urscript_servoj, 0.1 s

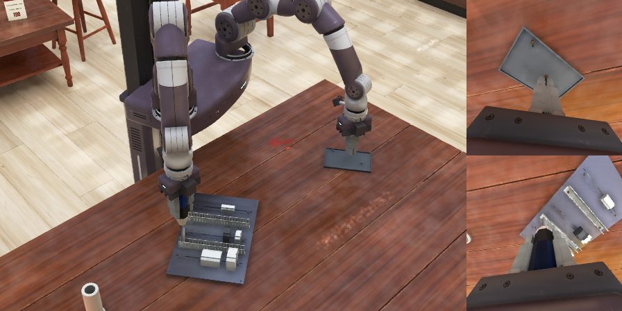R joints 56 9 33 106 0 32 -37, 248 -466 149, 0 -1 -100, 32 95 0, 33. L joints -10 47 19 80 6 30 -39, 522 95 46, 6 -6 -100, 70 72 0, 2. Torso joints 668. Base. Camera 860 -1362 1218, -35 68 -64, 89 46 1
servoj([0.9736, 0.1566, 0.5712, 1.8462, 0.0005, 0.5626, -0.6459]) # right
rq_move(167) # right
servoj([-0.1766, 0.8172, 0.3250, 1.4030, 0.0985, 0.5318, -0.6816]) # left
rq_move(250) # left
set_torso([0.668])
set_base([0.000, 0.000, 0.0000])

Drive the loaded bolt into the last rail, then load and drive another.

servoj([0.9721, 0.1328, 0.5482, 1.8490, -0.0063, 0.6106, -0.6390]) # right
rq_move(254) # right
rq_move(255) # left
set_base([0.000, 0.000, 0.0006])
